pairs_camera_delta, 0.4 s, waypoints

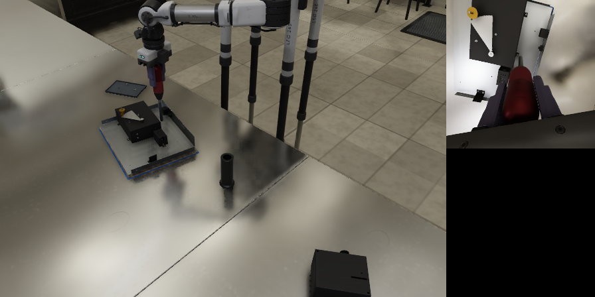R -219 -229 1268, -3 77 64, 55 -53 65, 36. Base. Camera 856, 0 -77 -64

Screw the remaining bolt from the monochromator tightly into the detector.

position x=-2 y=+5 z=+2 rotation rx=-0.3 ry=+0.0 rz=+0.0 grip=-35
